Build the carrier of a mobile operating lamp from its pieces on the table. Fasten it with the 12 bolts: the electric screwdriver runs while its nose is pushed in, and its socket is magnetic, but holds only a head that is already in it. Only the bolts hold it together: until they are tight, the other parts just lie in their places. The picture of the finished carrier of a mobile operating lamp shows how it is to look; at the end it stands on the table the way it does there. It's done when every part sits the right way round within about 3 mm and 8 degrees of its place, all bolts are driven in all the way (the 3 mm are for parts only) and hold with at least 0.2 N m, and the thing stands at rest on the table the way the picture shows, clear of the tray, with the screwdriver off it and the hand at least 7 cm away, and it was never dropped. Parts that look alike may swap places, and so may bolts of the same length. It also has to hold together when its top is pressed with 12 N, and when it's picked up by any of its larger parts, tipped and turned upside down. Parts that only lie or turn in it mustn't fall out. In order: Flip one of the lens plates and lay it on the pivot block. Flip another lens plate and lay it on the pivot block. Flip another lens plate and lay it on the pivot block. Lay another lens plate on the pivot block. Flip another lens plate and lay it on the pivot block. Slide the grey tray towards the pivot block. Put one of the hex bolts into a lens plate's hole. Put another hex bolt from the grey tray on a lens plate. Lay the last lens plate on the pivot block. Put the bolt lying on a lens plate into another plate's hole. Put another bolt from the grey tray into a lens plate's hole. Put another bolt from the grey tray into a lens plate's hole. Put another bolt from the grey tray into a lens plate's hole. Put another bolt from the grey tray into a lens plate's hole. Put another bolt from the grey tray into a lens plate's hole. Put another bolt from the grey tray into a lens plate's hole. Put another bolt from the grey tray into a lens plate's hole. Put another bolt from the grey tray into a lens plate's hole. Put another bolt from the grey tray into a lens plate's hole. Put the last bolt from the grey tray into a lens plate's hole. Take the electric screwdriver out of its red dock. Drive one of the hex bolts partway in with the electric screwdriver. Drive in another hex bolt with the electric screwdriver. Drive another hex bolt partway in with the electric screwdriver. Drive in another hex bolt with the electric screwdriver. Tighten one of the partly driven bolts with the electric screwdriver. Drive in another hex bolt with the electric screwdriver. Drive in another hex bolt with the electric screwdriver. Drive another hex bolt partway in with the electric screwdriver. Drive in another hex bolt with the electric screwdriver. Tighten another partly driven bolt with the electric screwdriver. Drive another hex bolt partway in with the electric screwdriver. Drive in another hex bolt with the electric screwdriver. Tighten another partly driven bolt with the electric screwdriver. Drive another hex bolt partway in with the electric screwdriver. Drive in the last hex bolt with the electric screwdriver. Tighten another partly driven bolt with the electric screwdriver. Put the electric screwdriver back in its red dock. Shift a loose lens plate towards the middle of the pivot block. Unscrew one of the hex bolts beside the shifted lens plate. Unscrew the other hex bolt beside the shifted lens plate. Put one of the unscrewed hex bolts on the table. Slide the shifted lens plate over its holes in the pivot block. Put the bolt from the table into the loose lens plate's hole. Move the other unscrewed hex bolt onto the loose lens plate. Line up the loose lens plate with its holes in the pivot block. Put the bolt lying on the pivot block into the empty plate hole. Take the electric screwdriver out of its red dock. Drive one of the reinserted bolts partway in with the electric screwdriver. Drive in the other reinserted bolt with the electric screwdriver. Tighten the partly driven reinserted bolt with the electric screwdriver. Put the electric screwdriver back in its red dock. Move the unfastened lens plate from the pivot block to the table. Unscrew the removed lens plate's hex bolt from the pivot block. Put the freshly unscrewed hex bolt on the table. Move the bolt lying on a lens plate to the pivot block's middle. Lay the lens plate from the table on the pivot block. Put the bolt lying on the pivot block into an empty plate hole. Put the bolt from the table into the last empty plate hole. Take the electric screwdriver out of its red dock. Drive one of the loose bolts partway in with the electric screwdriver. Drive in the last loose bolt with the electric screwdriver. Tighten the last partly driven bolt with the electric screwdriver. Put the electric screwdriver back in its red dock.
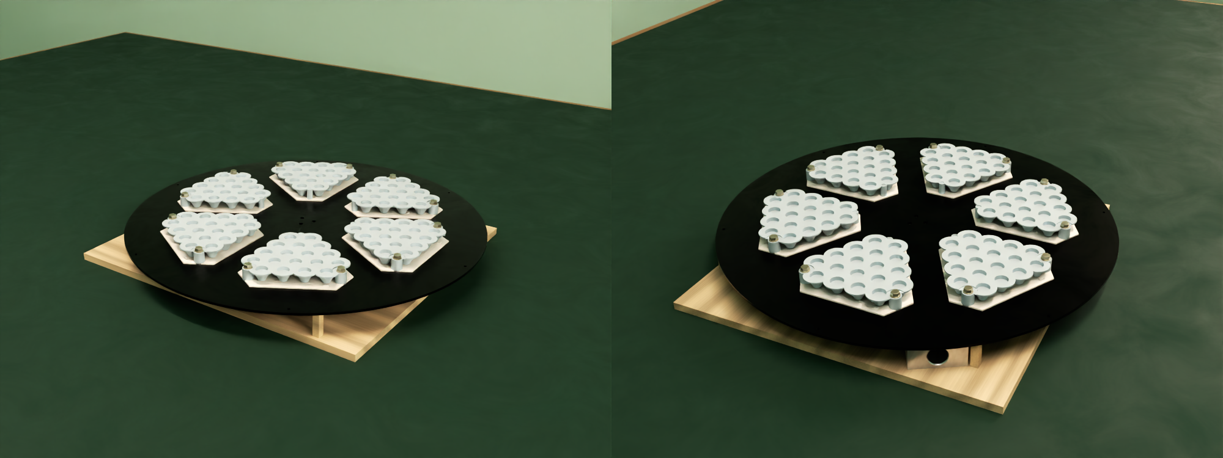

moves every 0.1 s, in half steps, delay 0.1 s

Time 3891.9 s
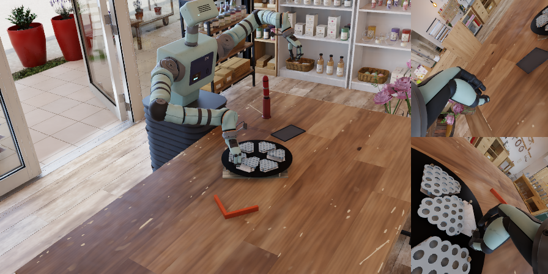C529 R518744625500600502514502401007t515525590i515554592m506536562e441681638 L606680766500600502433499574010t513473605i518449605m503450605e567647855

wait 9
Rt500502500i500497500
Rt500504500i501495500
R499498504t500504500i501495500
Ri501495500
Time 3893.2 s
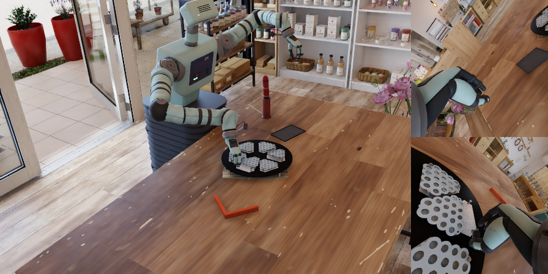C529 R518744625500600502514502401003t515527590i515551592m506536562e441681638 L605680766500600502433499574010t513473605i518449605m503450605e567647855

Ri500495500
Rt500502500i500495500
Rt500503500i500500499
Rt500504500i500501499
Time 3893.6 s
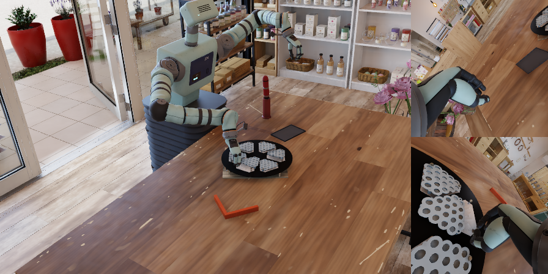C529 R518744626500600502514502401000t515530591i515546592m506536562e441681638 L605680766500600502433499574010t513473605i518449605m503450605e567647855

R499496501t500504500
Rt500500499i500498499
Rt500501498i501495498m500500498
Rm500500497
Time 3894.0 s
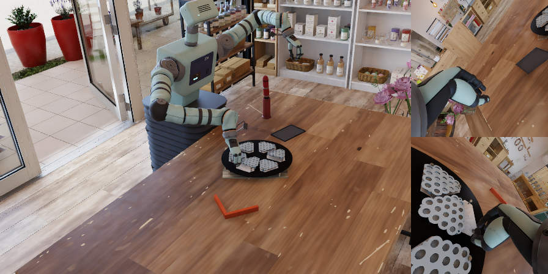C529 R518744626500600502514502401000t515532591i515547591m506536562e441681638 L605680766500600502433499574010t513473605i518449605m503450605e567647855

Rt500502499
Rm500500497
Rm500500497
R499498501
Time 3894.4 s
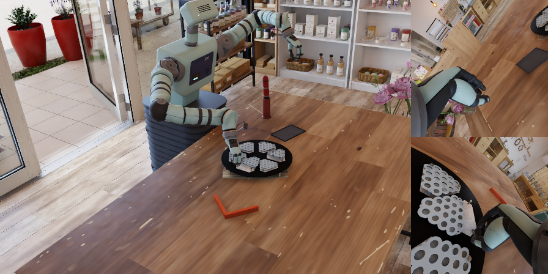C529 R518744626500600502514502401000t515531590i516546591m506536558e441681638 L605680766500600502433499574010t513473605i518449605m503450605e567647855

Rm500500498
Rm500501498
R499500501
R499500501500488500500
R499498501500476500500
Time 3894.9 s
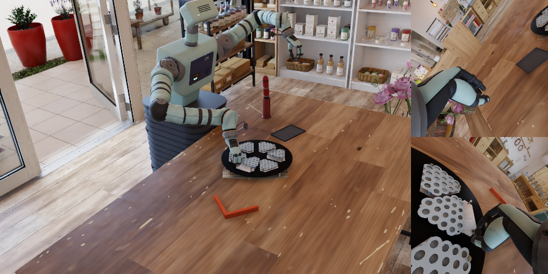C529 R518744626500600502515502401000t514531590i516546591m506537555e440681638 L605680766500600502433499574010t513473605i518449605m503450605e567647855

R499498501500462500500
R497498500500450500500
R497498500500446497500t501503499
R499498501500446497500
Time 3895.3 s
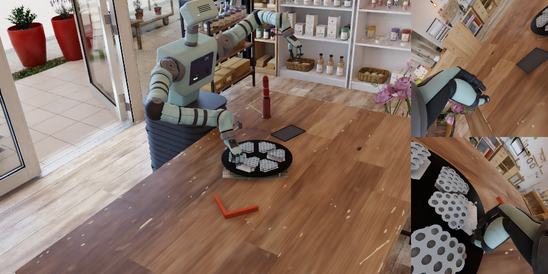C529 R517744626499600502545502411000t514531590i516546591m506537555e433679638 L605680766500600502433499574010t513473605i518449605m503450605e567647855

R499498501500446500500
R499498501500446500500
R499498501501446499500
R497498500501444499500
